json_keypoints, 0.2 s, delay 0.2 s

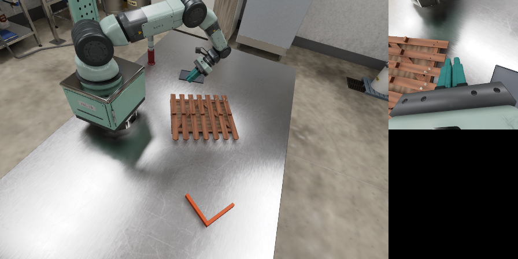R 232 338 89, -51 -51 -69, -71 70 0, 6. Camera 527 -560 773, -16 64 -75, 92 37 12
{"arm": {"points": [292.9, 399.6, 172.3, 241.0, 329.0, 89.2, 222.5, 347.4, 89.3]}}

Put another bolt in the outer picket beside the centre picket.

{"arm": {"points": [281.3, 402.6, 162.1, 245.1, 313.3, 90.0, 227.4, 322.7, 90.0]}}
